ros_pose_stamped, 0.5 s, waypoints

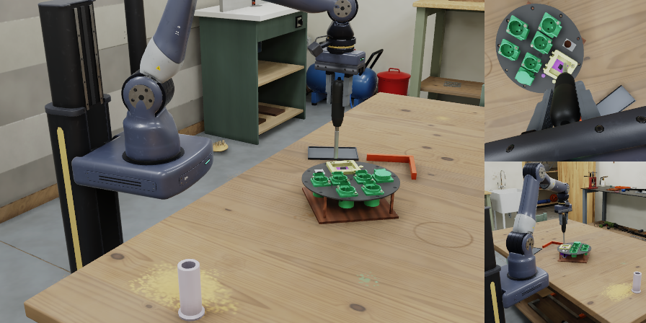R 524 124 248, 0 1 -100, -98 22 0, 31. Base. Camera 859 -1240 652, -37 85 -38, 92 39 -2
pose: {position: {x: 0.5241, y: 0.1238, z: 0.2483}, orientation: {x: -0.626, y: 0.780, z: 0.003, w: 0.001}}
gripper: {position: 0.0312}
base: {forward: 0.0000, left: 0.0000, turn_left: 0.000}

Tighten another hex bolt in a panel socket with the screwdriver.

pose: {position: {x: 0.5650, y: 0.0627, z: 0.2484}, orientation: {x: -0.628, y: 0.778, z: 0.002, w: 0.001}}
gripper: {position: 0.0000}
base: {forward: 0.0000, left: -0.0002, turn_left: 0.000}
